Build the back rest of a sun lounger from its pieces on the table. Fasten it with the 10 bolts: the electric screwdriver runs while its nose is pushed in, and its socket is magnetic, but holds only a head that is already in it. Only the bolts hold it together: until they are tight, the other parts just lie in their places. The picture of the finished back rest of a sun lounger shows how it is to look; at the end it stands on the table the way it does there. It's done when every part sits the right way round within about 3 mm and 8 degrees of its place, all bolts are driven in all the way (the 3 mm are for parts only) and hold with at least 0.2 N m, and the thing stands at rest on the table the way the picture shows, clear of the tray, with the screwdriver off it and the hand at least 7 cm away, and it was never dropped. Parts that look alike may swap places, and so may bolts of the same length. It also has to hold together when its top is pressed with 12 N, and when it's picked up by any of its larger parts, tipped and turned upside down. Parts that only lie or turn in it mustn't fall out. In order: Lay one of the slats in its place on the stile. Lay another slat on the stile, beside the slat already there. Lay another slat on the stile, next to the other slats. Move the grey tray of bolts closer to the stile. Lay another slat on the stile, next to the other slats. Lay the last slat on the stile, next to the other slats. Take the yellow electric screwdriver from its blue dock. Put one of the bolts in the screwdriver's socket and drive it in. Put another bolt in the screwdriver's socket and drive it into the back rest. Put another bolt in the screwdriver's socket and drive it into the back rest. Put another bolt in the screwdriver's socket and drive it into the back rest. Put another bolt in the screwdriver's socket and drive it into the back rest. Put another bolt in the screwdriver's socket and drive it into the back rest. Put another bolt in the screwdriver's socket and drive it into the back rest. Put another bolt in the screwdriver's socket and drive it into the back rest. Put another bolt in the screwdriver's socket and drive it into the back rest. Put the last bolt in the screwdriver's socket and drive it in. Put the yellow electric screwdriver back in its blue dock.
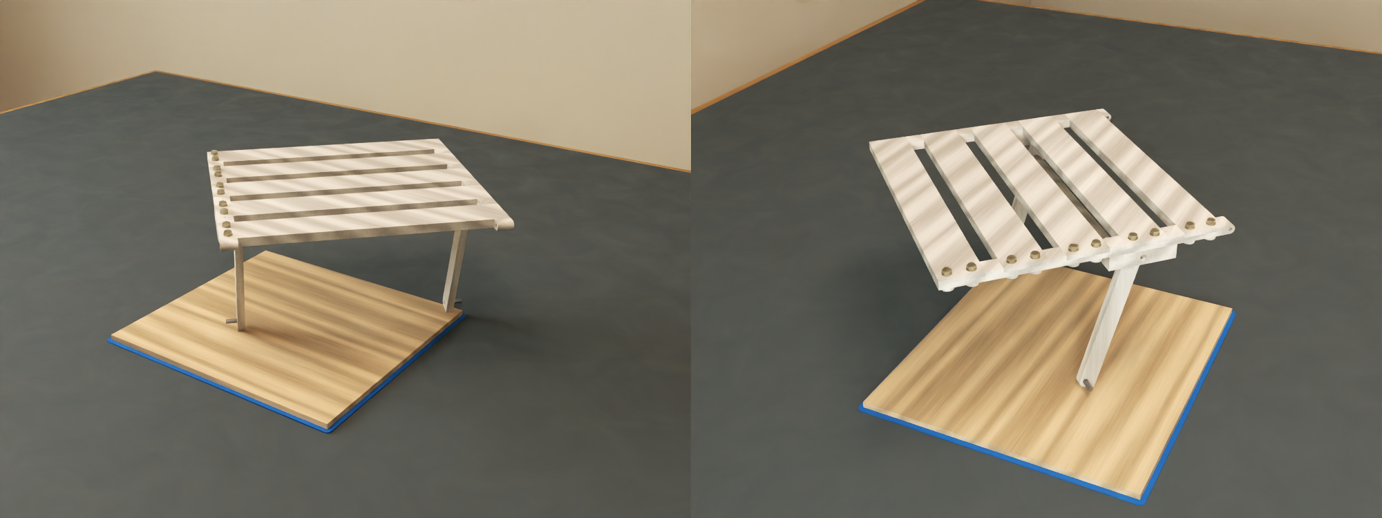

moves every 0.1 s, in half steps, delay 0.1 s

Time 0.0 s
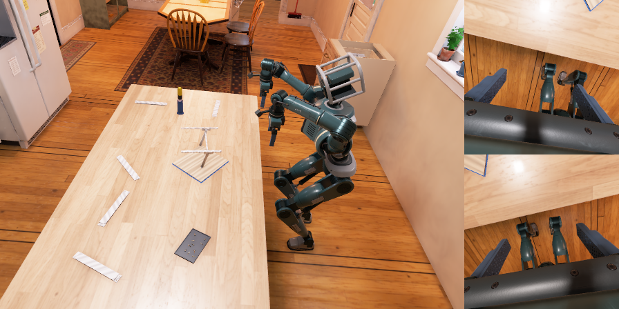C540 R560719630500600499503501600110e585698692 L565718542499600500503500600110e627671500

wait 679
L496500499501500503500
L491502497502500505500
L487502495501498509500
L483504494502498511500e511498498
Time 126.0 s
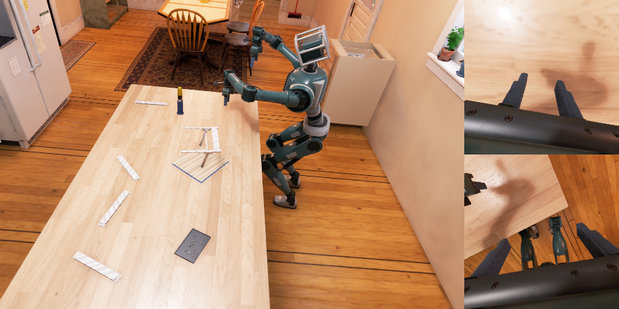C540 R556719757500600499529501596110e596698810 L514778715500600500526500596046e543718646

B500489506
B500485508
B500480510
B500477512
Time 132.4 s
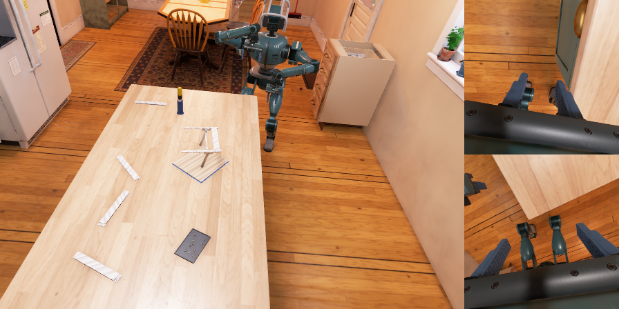C540 R551719771501600500403501523110e496698807 L596778731500600500402500520046e663718764

B501478536
B501480532
B500483529
B500485525
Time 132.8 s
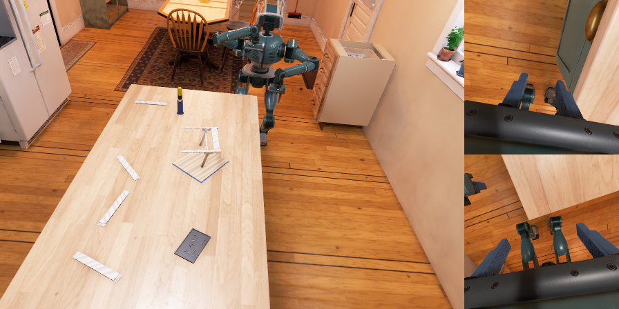C540 R553719768501600500401501512110e493698798 L601778733500600500400500509046e664718774

B500487521
B500490517
B500493513
B500495508
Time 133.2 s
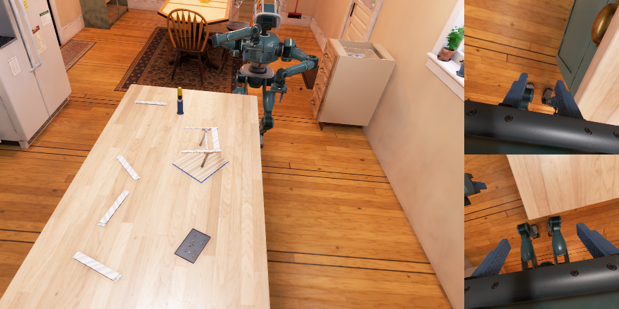C540 R554719766501600500400501505110e492698792 L605778735500600500400500502046e665718781

B500497504
hold
B500499500
B500497500
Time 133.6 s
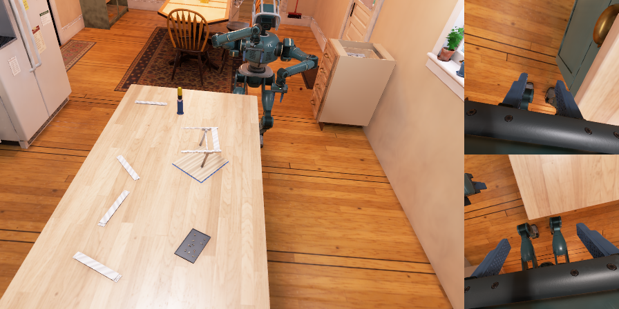C540 R554719766501600500400501504110e492698791 L605778736500600500400500501046e664718782

B500495500
B500494500
B500493500
B500491500
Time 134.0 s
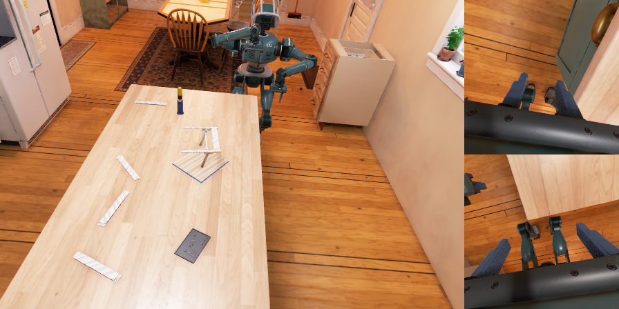C540 R552719766501600500400501504110e490698791 L603778736500600500400500501046e663718782

B500489500
B500488500
B500487500
B500485500
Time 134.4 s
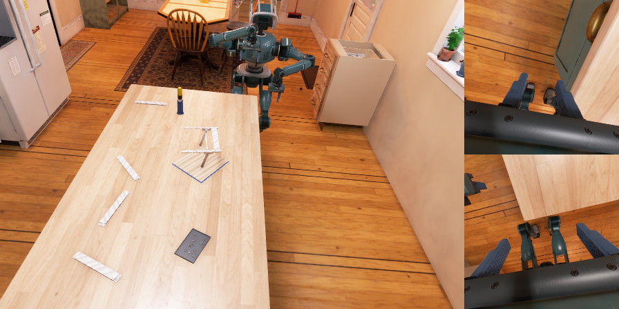C540 R547719766501600500400501504110e484698791 L598778736500600500400500501046e657718782

B500484500
B500483500
B500481500
B500480500
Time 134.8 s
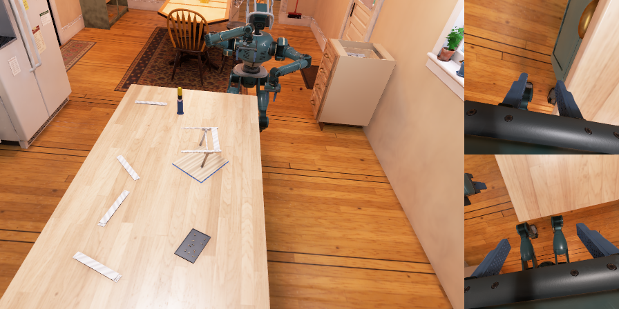C540 R540719767501600500400501504110e477698792 L591778736500600500400500501046e649718782

B500478500
B500477500
B500476500
B500475500
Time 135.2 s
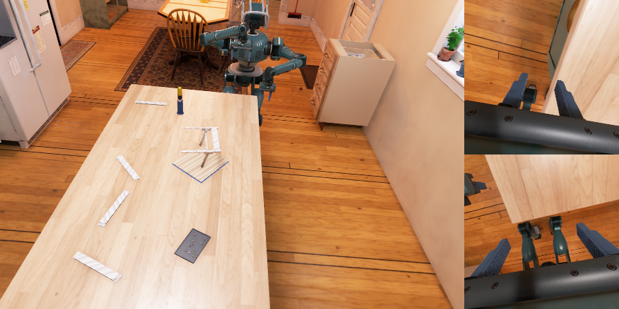C540 R530719767501600500400501504110e467698792 L581778737500600500400500501046e639718783

B500474500
B500472500
B500471500
B500470500
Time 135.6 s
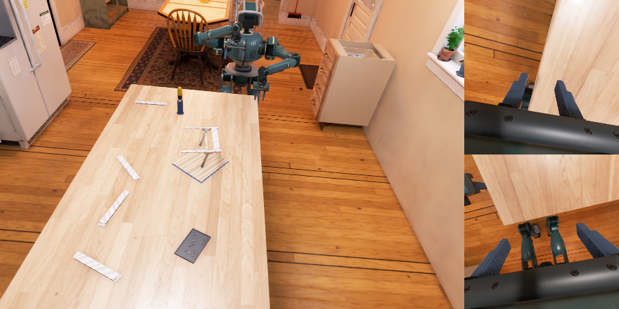C540 R520719768501600500400501504110e458698792 L571778737500600500400500501046e630718783

B500469501
B500469501
B500468500
B500467500
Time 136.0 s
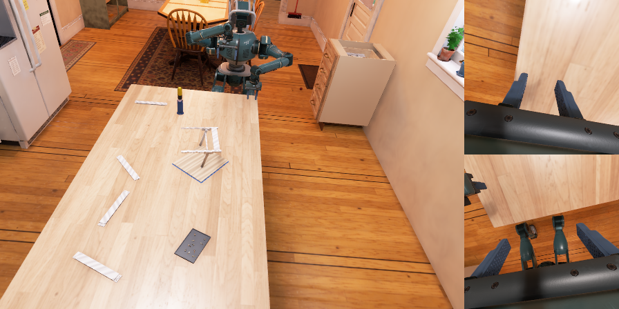C540 R506719768501600500400501504110e444698793 L558778738500600500400500500046e617718784

B500466500
B500465500
B500464500
B500463500
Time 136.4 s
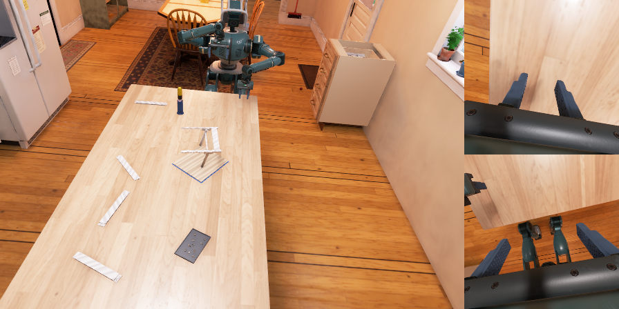C540 R492719769501600500400501504110e429698793 L543778738500600500400500501046e602718784

B500463500
B500463500
B500462500
B500461500
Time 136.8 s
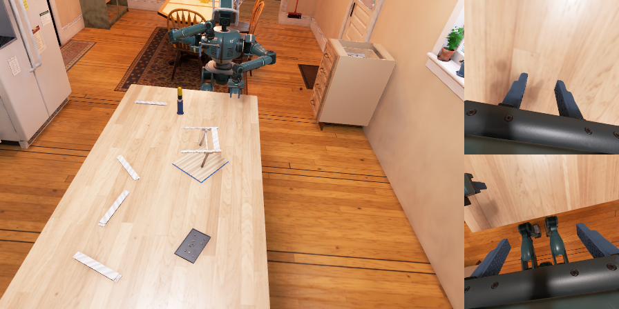C540 R473719769501600500400501504110e409698794 L525778739500600500400500501046e581718785

B500460500
B500461500
B500460500
B500459500
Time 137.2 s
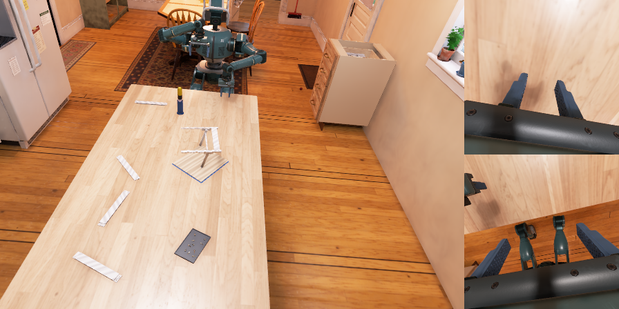C540 R456719770501600500400501504110e391698795 L507778740500600500400500501046e564718786

B500459500
B500459500
B500460500
B500459500
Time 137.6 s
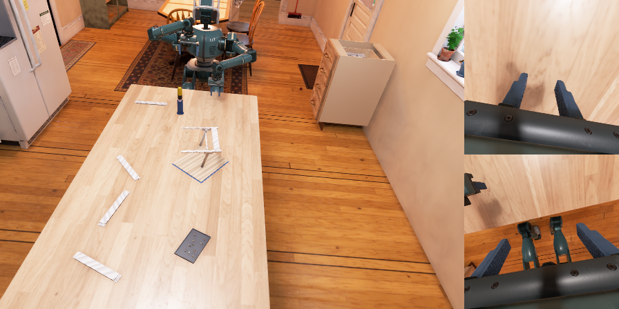C540 R440719771501600500400501504110e378698795 L491778740500600500400500501046e550718786

B500460500
B500459501
B501459501
B500460500
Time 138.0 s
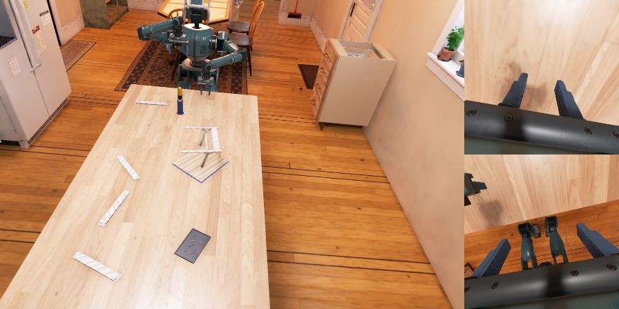C540 R422719771501600500400501504110e360698796 L474778741500600500400500500046e532718787

B500460500
B500460500
B500460500
B500460500
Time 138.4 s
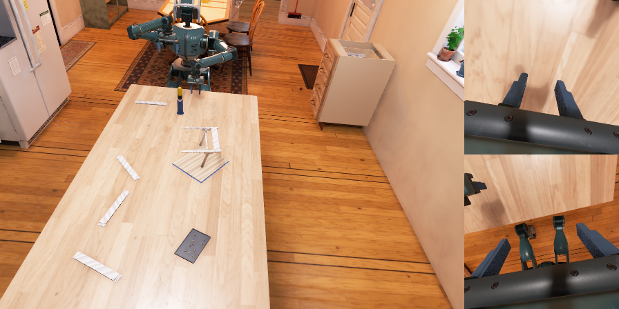C540 R404719772501600500400501504110e342698796 L456778741500600500400500500046e515718787

B500461500
B500462500
B500463500
B500463500
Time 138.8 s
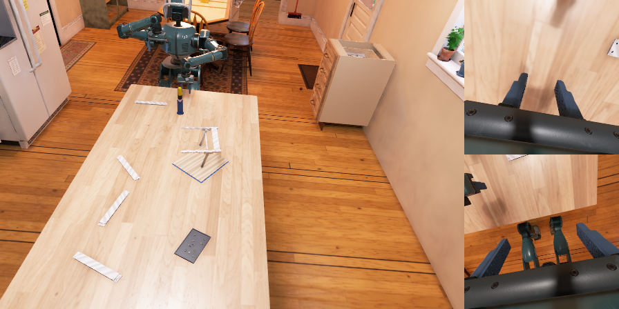C540 R385719772501600500400501504110e321698797 L436778742500600500400500500046e493718788

B500463500
B500464500
B500464500
B500465500
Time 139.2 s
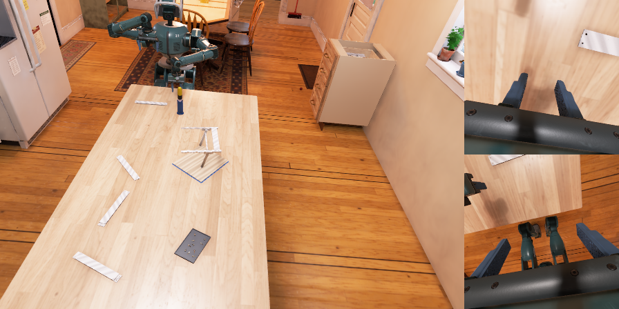C540 R369719773501600500400501504110e305698798 L421778743500600500400500500046e477718789

B500467500
B500467500
B500468500
B500469500
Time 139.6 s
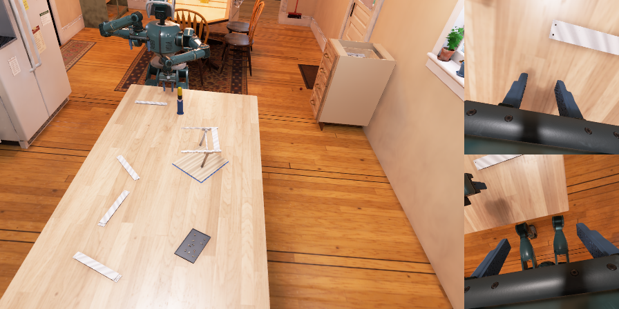C540 R354719773501600500400501504110e290698798 L406778743500600500400500500046e463718789

B500471500
B500471501
B500472501
B500473500
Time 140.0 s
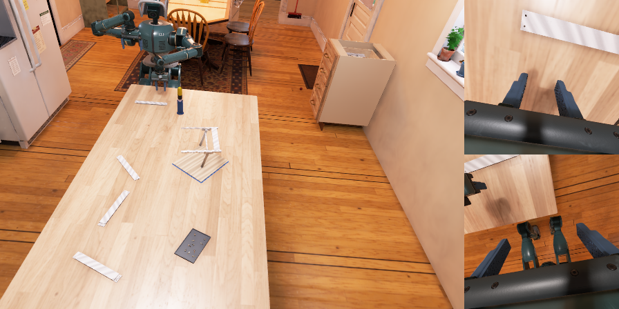C540 R341719774501600500400501503110e278698798 L393778744500600500400500500046e450718790

B500474500
B500476500
B500477500
B500478500
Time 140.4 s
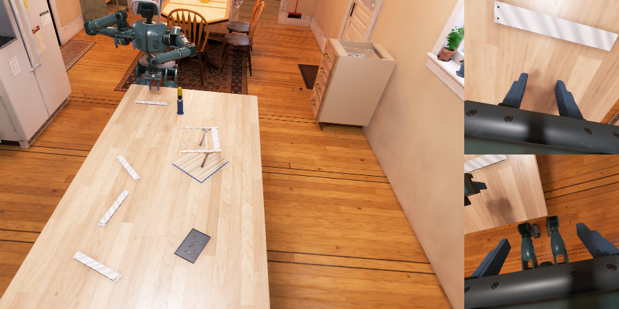C540 R331719774501600500400501503110e269698799 L383778744500600500400500500046e442718790

B500479500
B500481500
B500482500
B500483500
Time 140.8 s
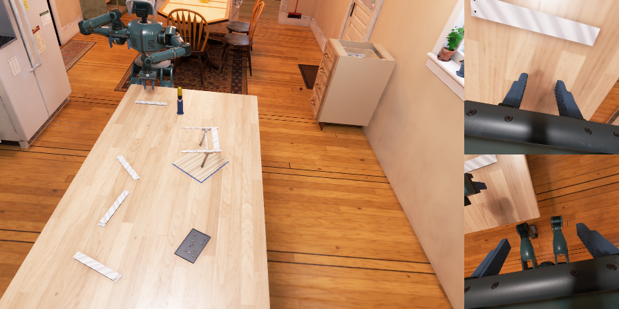C540 R322719775501600500400501503110e260698799 L374778744500600500400500500046e433718790

B500485500
B500487500
B500488500
B500489500
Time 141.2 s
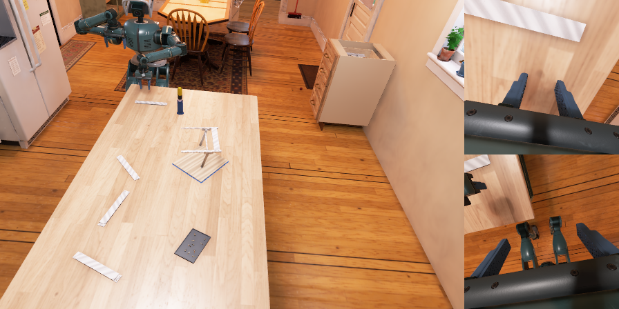C540 R316719775501600500400501503110e253698799 L367778745500600500400500500046e426718791

B500490500
B500492500
B500494500
B500495500
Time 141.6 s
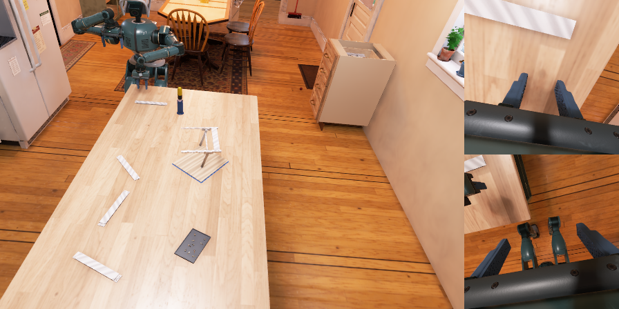C540 R311719775501600500400501503110e249698799 L363778745500600500400500500046e422718791

hold
B500498500
hold
B500498503
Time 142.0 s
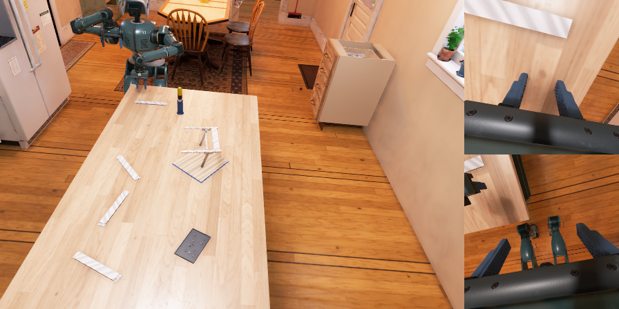C540 R310719775501600500400501503110e248698800 L361778745500600500400500500046e420718791

B500496507
B500493512
B500490516
B500488520
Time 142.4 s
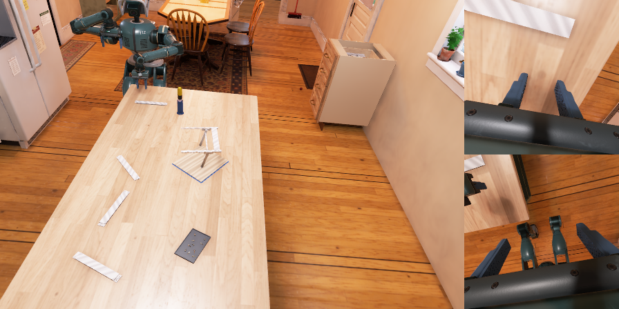C540 R310719774501600500400501501110e247698797 L363778746500600500400500498046e420718794

B501486524
B501483528
B500481532
B500479535
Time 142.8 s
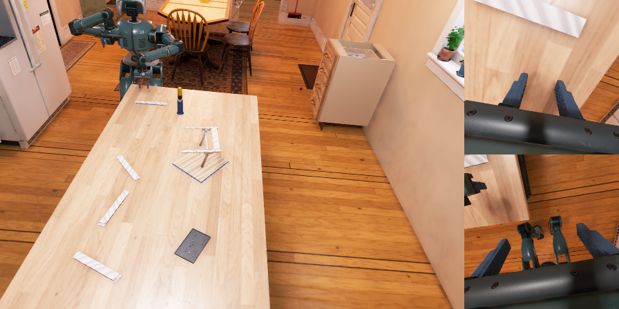C540 R311719773500600500400500494110e247698792 L365778748500600500400500491046e420718799

B501476539
B501474543
B501473546
B501471549
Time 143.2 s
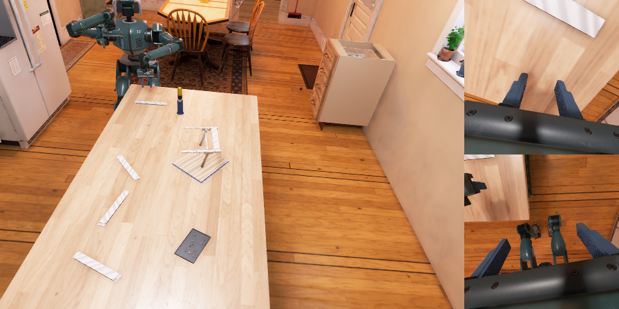C540 R314719771500600500402501481110e248698779 L371778753500600500403500478046e417718813

B502469551
B502467554
B502466557
B502465559
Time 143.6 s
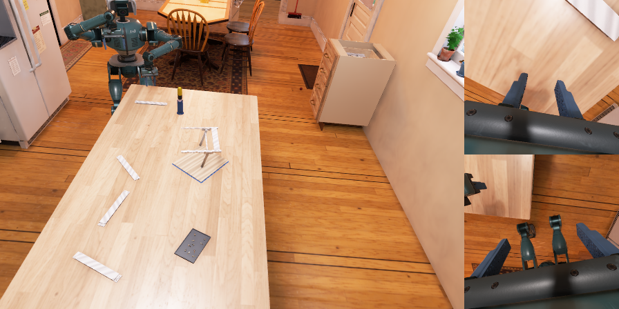C540 R317719768500600500406501465110e251698766 L376778760500600500407500462046e413718827

B502464560
B502463561
B502463563
B502461566
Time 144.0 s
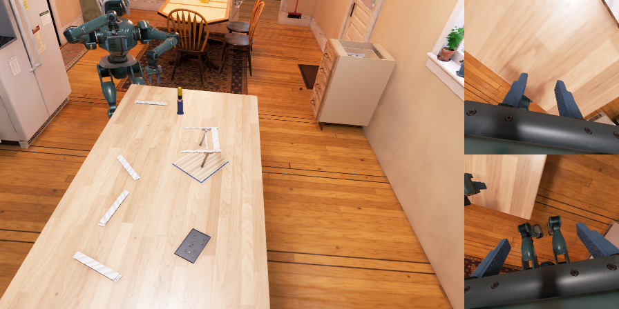C540 R321719766500600500414501449110e257698751 L381778769500600500416500446046e404718841

B502460567
B503461565
B503460567
B502461566
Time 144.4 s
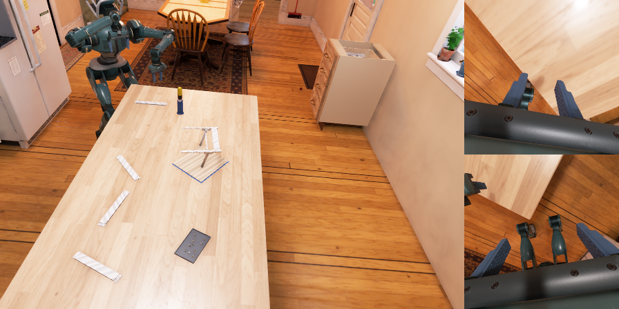C540 R327719765500600501426501432110e267698737 L385778780500600500429500430046e393718855

B502461566
B502461565
B503461565
B503462564
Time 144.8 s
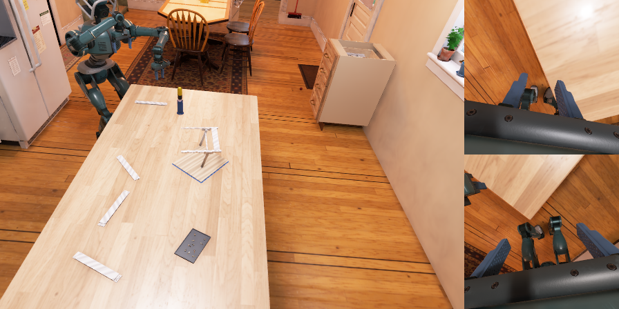C540 R331719765500600501440500420110e276698728 L386778789500600500442500418046e382718864

B502463563
B502463561
B502464559
B502466557
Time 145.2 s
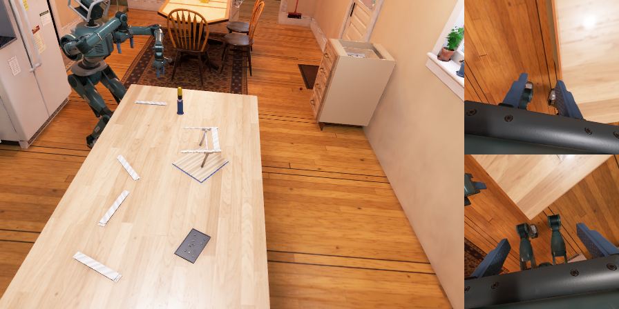C540 R337719765500600501458500409110e292698717 L385778801500600500461500408046e364718874

B501468555
B501469552
B501471549
B501472546
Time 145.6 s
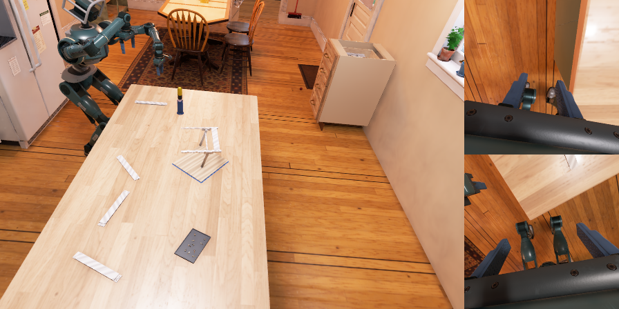C540 R341719767500600501473501404110e304698712 L382778810500600500476500403046e350718878

B501474542
B501477539
B501479536
B501481531
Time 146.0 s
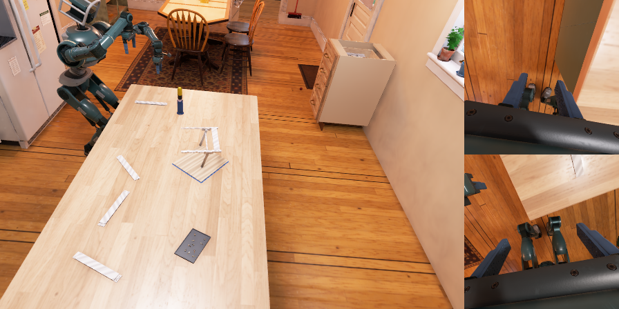C540 R344719768500600501484501401110e312698709 L380778816500600500488500401046e341718880

B500483528
B500486524
B500488520
B500490516
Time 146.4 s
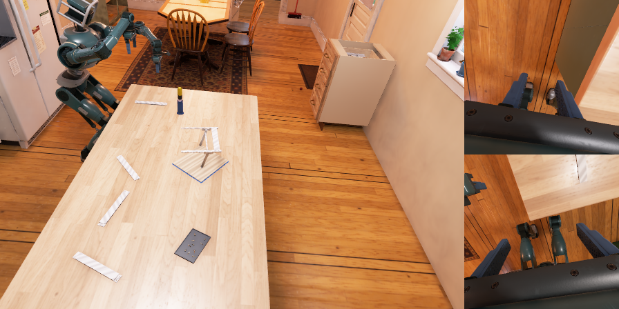C540 R346719769500600501494501400110e320698708 L377778820500600500497500400046e332718880

B500493512
B500496507
hold
hold
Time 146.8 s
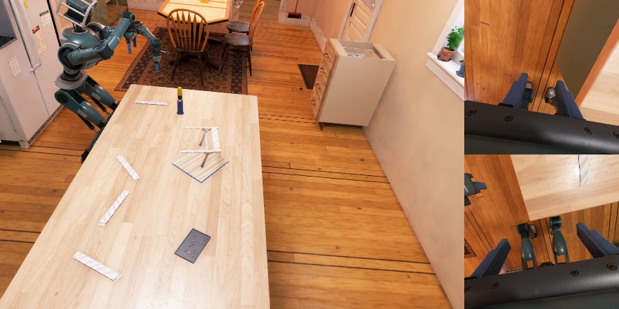C540 R346719770500600501497501400110e322698708 L376778822500600500500500400046e330718880

hold
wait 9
B500498500
B501494500
B502489500
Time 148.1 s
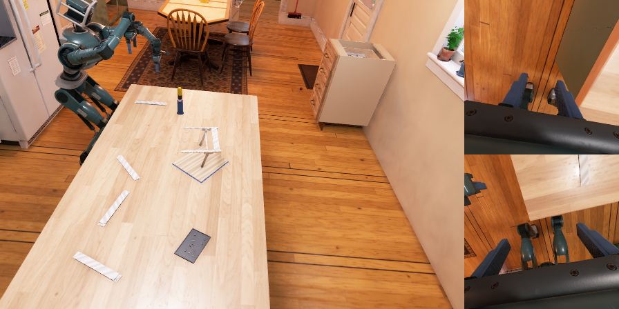C540 R346719770500600501497501400110e322698707 L376778821500600500500500400046e330718880

B502484500
B502479499
B503475499
B504472500
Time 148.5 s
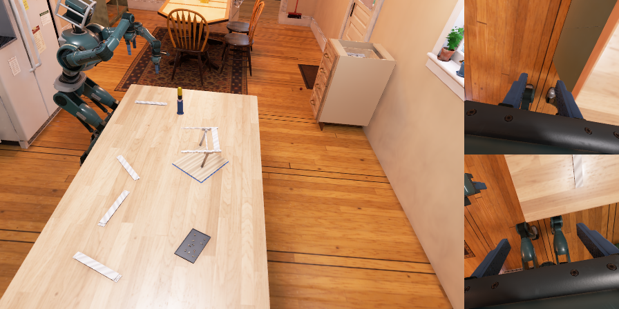C540 R347719763500600500497500400110e323698701 L377778815500600500500500400046e331718873

B504470500
B504466499
B505465499
B505464499
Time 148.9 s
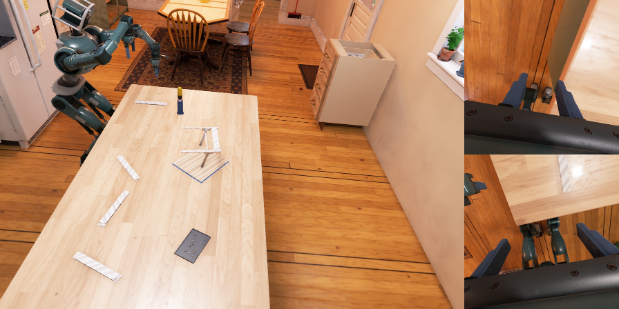C540 R348719749500600501497500400110e324698687 L378778801500600500500500400046e332718860

B505464499
B504464500
B504465500
B504466499
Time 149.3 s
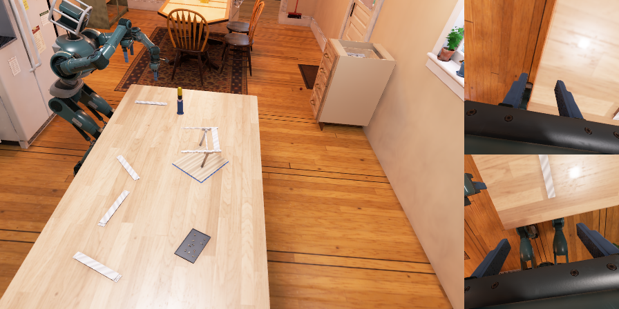C540 R350719733500600501496501400110e325698671 L380778785500600500500500400046e334718844

B504469499
B504472500
B504476500
B503480499
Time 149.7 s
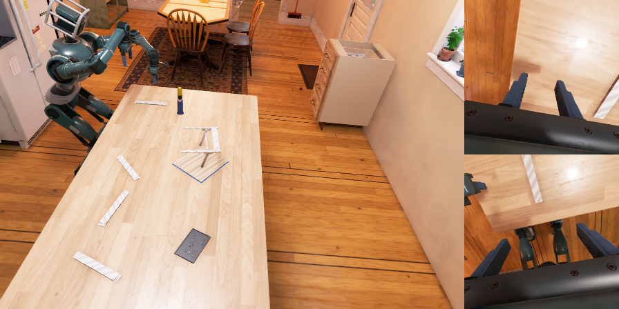C540 R351719718500600501496501400110e327698654 L381778769500600500499500400046e336718827

B502485499
B501489500
B501494500
hold
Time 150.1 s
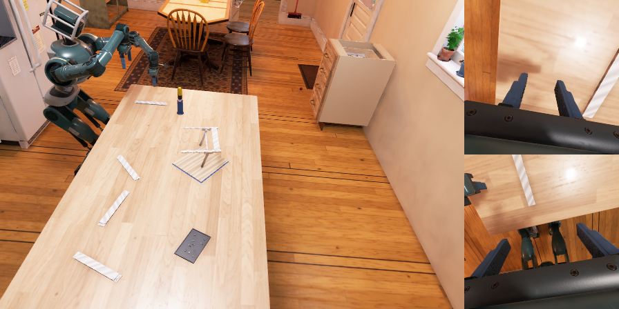C540 R352719711500600501496501400110e327698649 L382778763500600500499500400046e336718822

hold
hold
hold
hold
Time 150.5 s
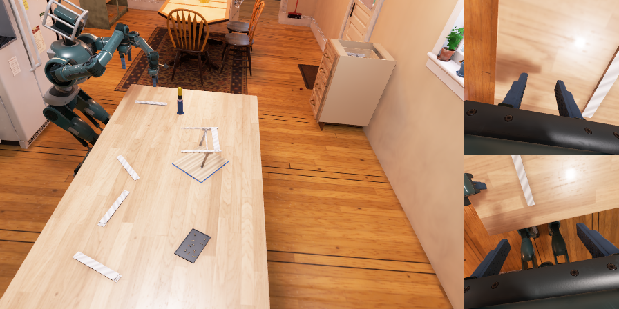C540 R352719711500600501496501400110e327698649 L382778763500600500499500400046e336718822

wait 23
L500500494
L499498480
L498496459
L497496433
